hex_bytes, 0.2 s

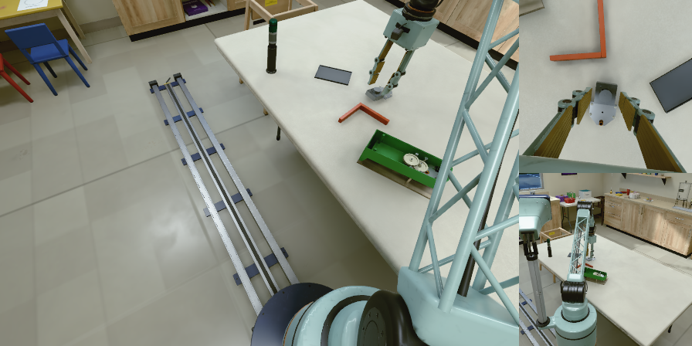R 471 596 810, -6 100 -3, -49 0 87, 62. Base. Head 2 57. Camera 664, 0 84 55, 100 0 0

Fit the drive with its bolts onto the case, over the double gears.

7FE800819800800800A61800800800800800
